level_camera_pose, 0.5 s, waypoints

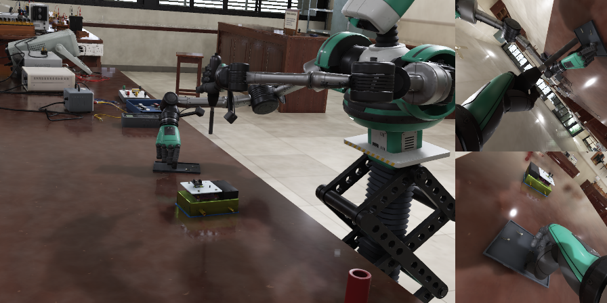R -129 540 1754, 6 100 -3, 10 -3 -99, 6, tips 17 32 106, 18 62 108, 7 44 74, -10 41 66, -21 39 60. L -76 240 1608, -87 10 48, -49 -15 -86, 0, tips 35 -64 103, 20 -39 66, 6 -38 66, -10 -34 62, -22 -32 59. Base. Camera 540, 2 26 97, 100 -8 0
R468635688506600497510497401006t500500500i500500500m500500500r500500500l500500500 L481560652413510548451485414000t500500500i500500500m500500500r500500500l500500500 B500500500

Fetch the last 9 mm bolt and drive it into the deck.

R466632688506600497510497401006i500499500r500499499 L481560652413511548451485414000t500499499i500494493m500493493r499492493l500491488
